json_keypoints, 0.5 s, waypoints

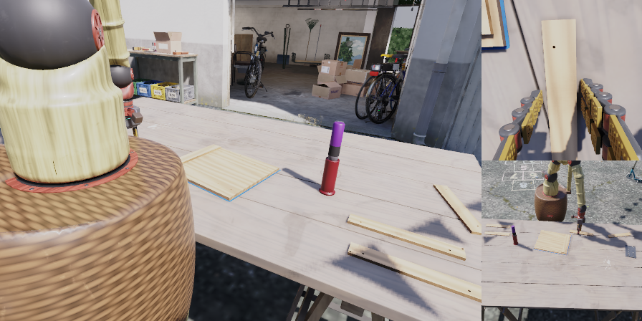R 395 305 25, 0 0 -100, -98 19 0, 49. Base. Camera -223 -411 437, 82 41 -41, 46 -89 4
{"arm": {"points": [395.6, 305.4, 144.7, 429.4, 298.7, 24.6, 361.1, 311.7, 24.8]}, "base": [0.0, 0.0, 0.000]}

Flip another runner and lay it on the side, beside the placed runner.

{"arm": {"points": [395.4, 305.4, 146.6, 420.2, 300.4, 26.6, 369.9, 310.0, 26.7]}}
